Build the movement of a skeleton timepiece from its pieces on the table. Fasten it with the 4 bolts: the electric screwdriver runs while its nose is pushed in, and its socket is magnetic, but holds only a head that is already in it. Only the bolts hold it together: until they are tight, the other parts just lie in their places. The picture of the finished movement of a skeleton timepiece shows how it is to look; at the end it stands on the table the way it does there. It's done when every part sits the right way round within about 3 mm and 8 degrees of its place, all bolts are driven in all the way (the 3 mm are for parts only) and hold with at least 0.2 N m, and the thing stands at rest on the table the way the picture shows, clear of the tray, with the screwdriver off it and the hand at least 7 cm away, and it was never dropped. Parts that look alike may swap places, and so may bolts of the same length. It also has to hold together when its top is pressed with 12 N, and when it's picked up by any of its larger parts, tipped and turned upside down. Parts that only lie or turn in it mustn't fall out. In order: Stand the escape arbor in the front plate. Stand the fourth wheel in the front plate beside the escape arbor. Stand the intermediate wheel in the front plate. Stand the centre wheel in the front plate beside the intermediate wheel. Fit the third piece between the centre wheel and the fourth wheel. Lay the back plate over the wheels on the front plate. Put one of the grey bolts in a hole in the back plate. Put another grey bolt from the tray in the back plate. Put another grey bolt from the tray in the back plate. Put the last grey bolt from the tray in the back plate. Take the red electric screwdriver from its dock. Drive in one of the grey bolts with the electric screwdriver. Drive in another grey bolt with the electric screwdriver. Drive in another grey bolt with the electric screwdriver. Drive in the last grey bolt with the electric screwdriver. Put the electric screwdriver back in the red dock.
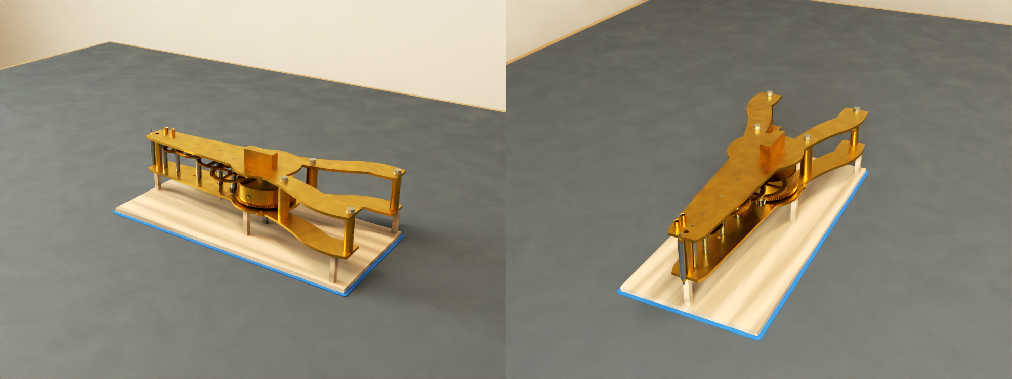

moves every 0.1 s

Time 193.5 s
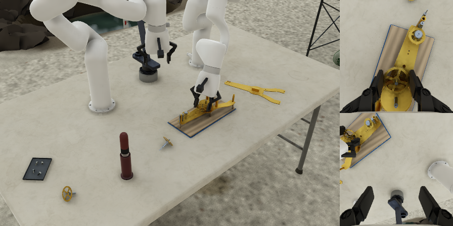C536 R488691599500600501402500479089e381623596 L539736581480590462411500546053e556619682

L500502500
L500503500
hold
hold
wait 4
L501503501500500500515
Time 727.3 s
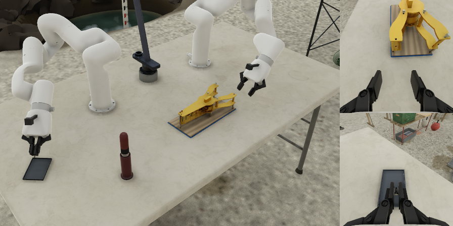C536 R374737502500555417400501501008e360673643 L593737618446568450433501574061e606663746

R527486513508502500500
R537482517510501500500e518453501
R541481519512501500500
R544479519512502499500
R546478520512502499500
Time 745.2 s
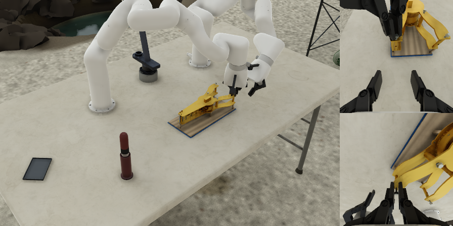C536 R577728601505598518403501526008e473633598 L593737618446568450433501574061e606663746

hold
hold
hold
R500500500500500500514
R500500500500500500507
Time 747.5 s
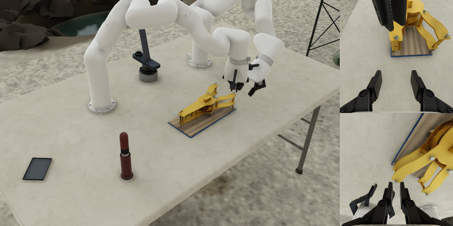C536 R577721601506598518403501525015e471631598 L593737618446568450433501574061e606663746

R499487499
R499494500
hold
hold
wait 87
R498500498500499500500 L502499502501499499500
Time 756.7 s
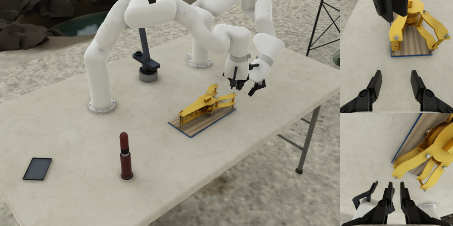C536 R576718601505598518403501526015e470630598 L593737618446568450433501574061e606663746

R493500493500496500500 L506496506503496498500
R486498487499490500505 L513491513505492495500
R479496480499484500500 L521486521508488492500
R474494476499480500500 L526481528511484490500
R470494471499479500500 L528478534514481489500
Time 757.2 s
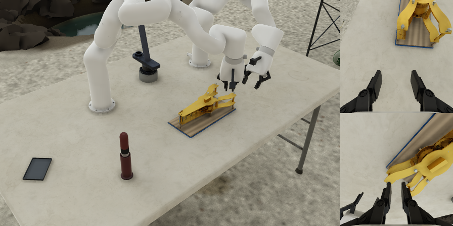C536 R568717593502599517400501504020e465626595 L601731627462579451421500561061e595648751

R469493472499477500500 L530476537516480489500
R471492473499478500500 L529477536517480491500
R471493474499478501503 L529477535518480493500
R473492473498478500500 L529477535519480494500e465475492
R472492473498478500500 L529477535519481495500
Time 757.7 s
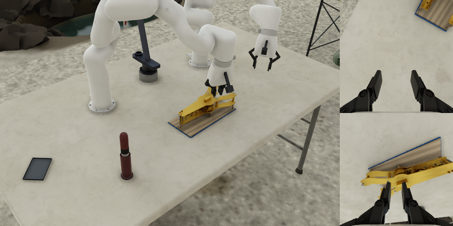C536 R552713578496599514407502462023e455620593 L616718646492595471404500527061e570628751

R470491473499478500500 L528479534518482496500
R471492474499478500504 L525482529515485498500
R474492474499478500500 L521485522512488499500
R474492472499477500500 L517488516510490500500
R472492470499478499500 L511492510507493500500
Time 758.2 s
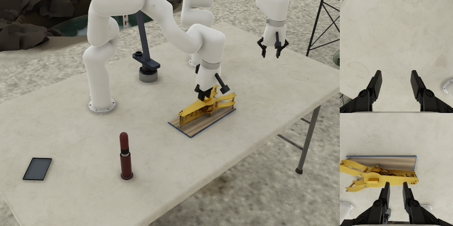C536 R538709564493599510428502430027e446616592 L628710660500600494400500502061e562620742

R470494471499478499505 L506495506504496500500
R471495472499477499500 L503497502
R472495471499477500500 L501498500501500500500
R474496472499478500500 L500500500
R472495471499478499504
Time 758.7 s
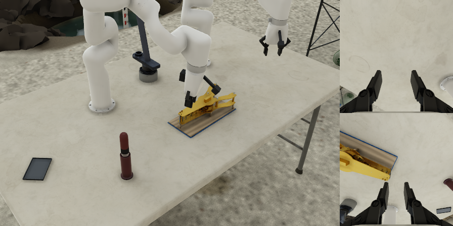C536 R522706547492600504467501405032e437614593 L630708662500600500400500496061e562619740

R470494473499478499500
R471493475500478499500
R470493473500477499500
R470494471500478499504
R471494472500478499500
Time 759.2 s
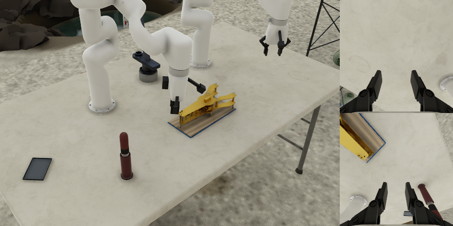C536 R506702531494600500510501400041e429612595 L630708662500600500400500497061e562619740

R470494471500478499500
R471494472500478499500
R471494472500478499504
R470493469500478498500
R471493470501478499500
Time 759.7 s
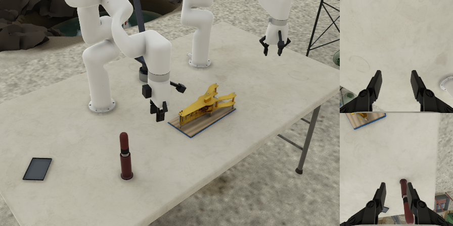C536 R492699517496600498546500411044e425612596 L630708662500600500400500497061e562619740

R472493472501478499500
R473493472501477499504
R471493470501477499500
R474493472501478499500
R474494474500479500500
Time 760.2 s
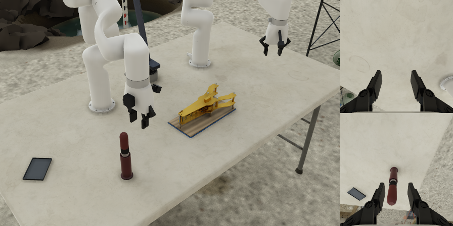C536 R476695499500600499581500441048e425612592 L630708662500600500400500497061e562619740

R475495475500480500503
R478496479501483499500
R482499484501487500500
R487498489500491500500
R494498494500495500500
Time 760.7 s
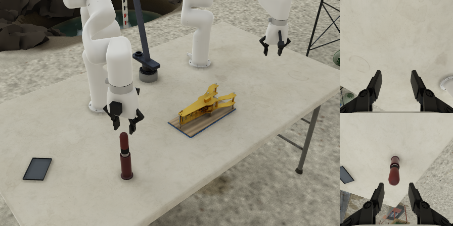C536 R465693489500600500594500467051e427613588 L630708662500600500400500497061e562619740

R497499497500498500500
hold
hold
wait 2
R500499500
hold
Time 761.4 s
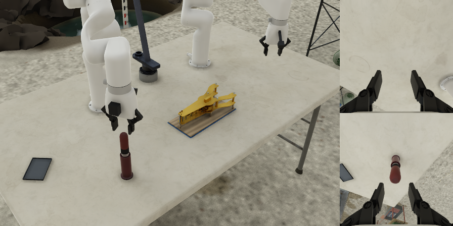C536 R464693488500600500595500469051e427613588 L630708662500600500400500497061e562619740

hold
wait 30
R500501500
R499506501
R499513502
R499519502
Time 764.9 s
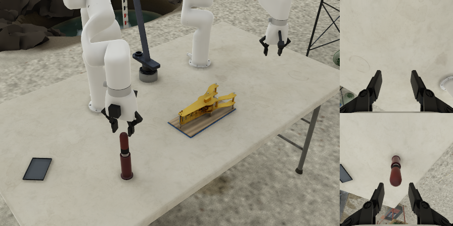C536 R464696489500600500595500469051e427613588 L630708662500600500400500497061e562619740

R500522503
R500523503
R500523502
R498523501
R497520500
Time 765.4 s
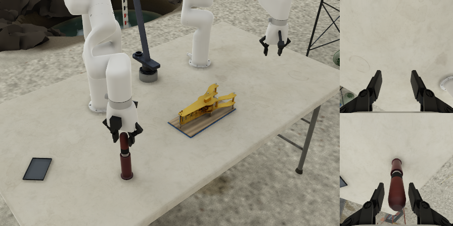C536 R464708490500600500595500469051e429614586 L630708662500600500400500497061e562619740

R498515500
R500511501
R501506500
hold
hold
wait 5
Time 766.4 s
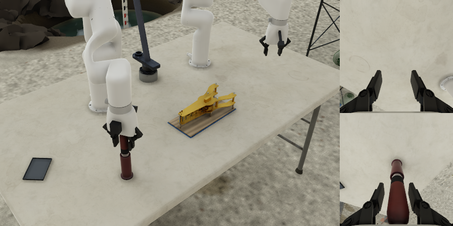C536 R463713490500600500595500469051e430614584 L630708662500600500400500497061e562619740

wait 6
R500499500
R501499501
R502498500
hold
hold
hold
hold
R500500500500500500460
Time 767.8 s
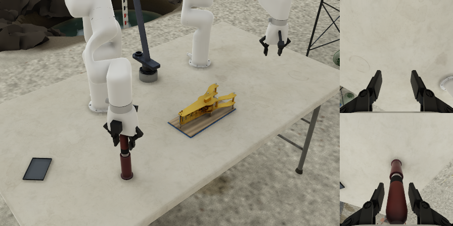C536 R464712490500600500595500469051e430614585 L630708662500600500400500497061e562619740

R500500500500500500460
R500500500500500500460
R500500500500500500460
R500500500500500500461
hold
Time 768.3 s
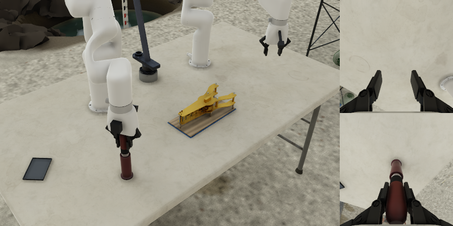C536 R464712490500600500595500469031e430614584 L630708662500600500400500497061e562619740

hold
hold
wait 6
R500498500
R499493500
R499483500
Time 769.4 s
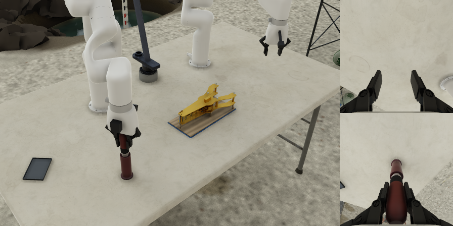C536 R464711490500600500595500469031e430614585 L630708662500600500400500497061e562619740

R500471500
R501464499
R502462500
R501462499
R501462499
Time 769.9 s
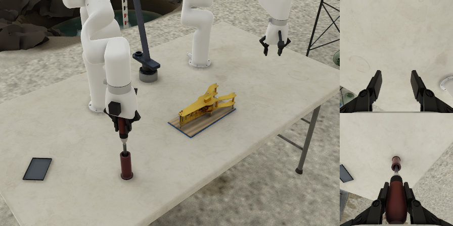C536 R464692490501600499595499469031e426613589 L630708662500600500400500497061e562619740

R501466499
R501470500
R501476501
R501484500
R501490500
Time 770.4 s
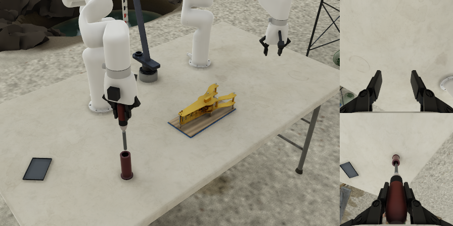C536 R464679490500600500595499469031e425612590 L630708662500600500400500497061e562619740

R500495500
hold
hold
hold
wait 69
R504500504500502500500
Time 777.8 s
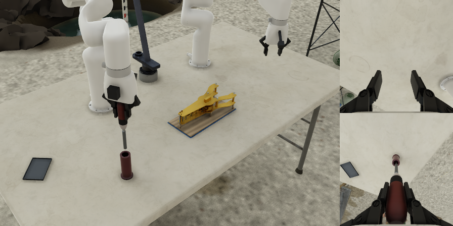C536 R464679490500600500595500469031e426613590 L630708662500600500400500497061e562619740

R510500509500505500500
R520500519500508500500
R527501528500512500500
R531500534500514500500
R533498537500516500500
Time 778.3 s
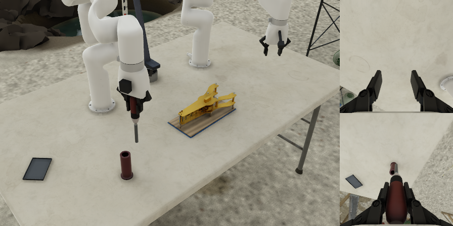C536 R475679502500600500588500452031e423612595 L630708662500600500400500497061e562619740

R535498538500517500500
R537500540501517500500
R535501539501517500500
R535501540500517500500
R535500539500517500500
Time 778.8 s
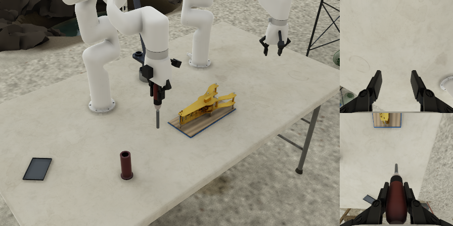C536 R494680523500600500568500427031e420611601 L630708662500600500400500497061e562619740

R537498537500517500500
R535498535500517500500
R538500538500517500500
R536501538500517500500
R536500538500517499500
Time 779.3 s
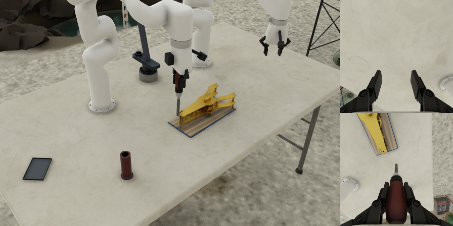C536 R513680544500600500541500409031e424611601 L630708662500600500400500497061e562619740

R536499539500517499500
R536500539500517500500
R536500539500517500500
R535499539500517500500
R536498541500517499500
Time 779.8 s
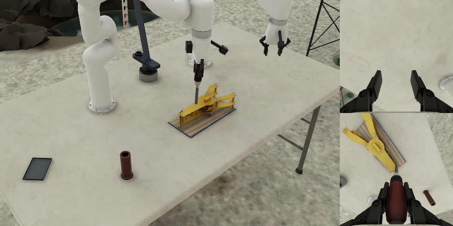C536 R533680566500600500510500400031e432612599 L630708662500600500400500497061e562619740

R535500540500517499500
R536501540501517500500
R537500538500517500500
R534500533500516499500
R529502531500514499500e525509501
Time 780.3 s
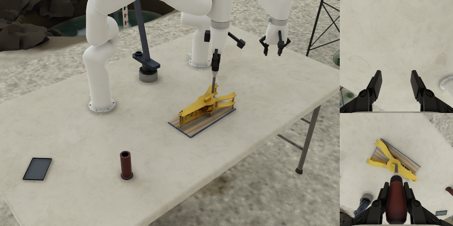C536 R551680587500600501478501402031e445616596 L630708662500600500400500497061e562619740

R520510521500509500500
R511518511500504500500
R505518501500502499500
R501511500
R500503500
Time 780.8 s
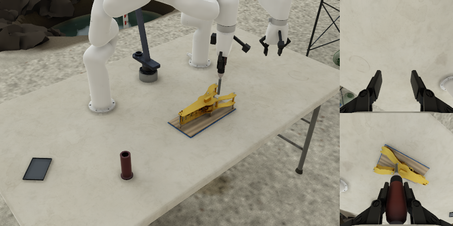C536 R557687593500600501469501405031e451618597 L630708662500600500400500497061e562619740

hold
hold
hold
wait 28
R499502499
R498504499499500501500
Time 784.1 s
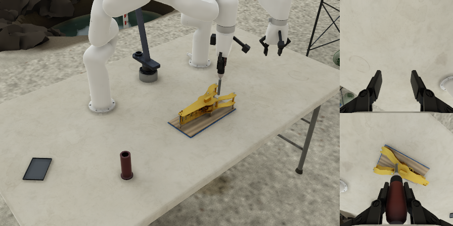C536 R557688593501600501469501405031e450618597 L630708662500600500400500497061e562619740

R498506498
R498505498
R498504498
hold
hold
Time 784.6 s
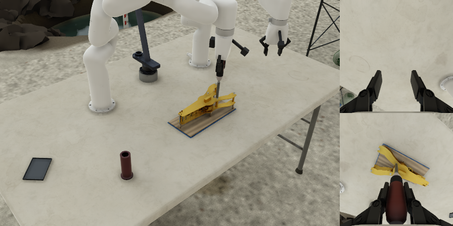C536 R556691592500600500469500405031e450618596 L630708662500600500400500497061e562619740

hold
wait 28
R502499500
R503498500
hold
hold
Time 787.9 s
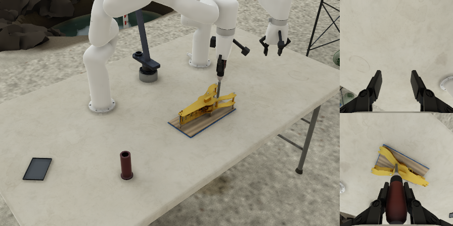C536 R557690592500600500469500405031e451618596 L630708662500600500400500497061e562619740

R501499500
hold
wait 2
R499499501
R499500501
hold
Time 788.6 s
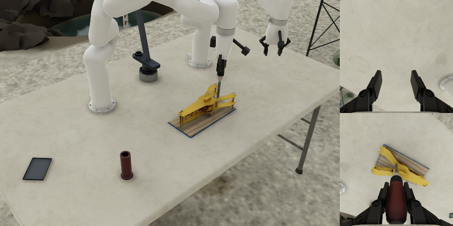C536 R557690592500600500469500405031e451618596 L630708662500600500400500497061e562619740

hold
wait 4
R499501500
R499504500
R500506500
R500506500
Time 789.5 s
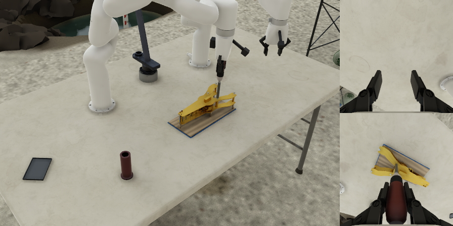C536 R557691592500600500469500405031e451618596 L630708662500600500400500497061e562619740

R499509500
R499509500
hold
R499508501
hold
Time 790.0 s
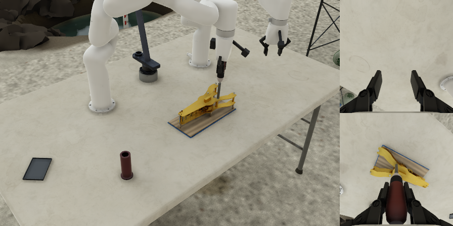C536 R557692592500600499469499405031e451618596 L630708662500600500400500497061e562619740

R499508502501500500500
hold
R499509501
hold
hold
